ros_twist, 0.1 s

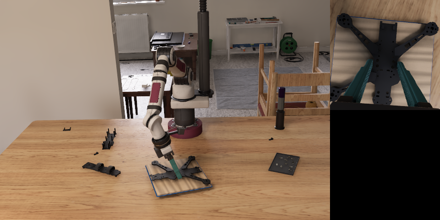R 430 -15 35, -10 32 -94, 95 31 0, 53. Camera 1703 94 830, -92 -10 -38, -9 99 -6

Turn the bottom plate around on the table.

twist: {linear: {x: 0.003, y: 0.006, z: 0.113}, angular: {x: -0.09, y: -0.11, z: 0.33}}
gripper: {position: 0.043}
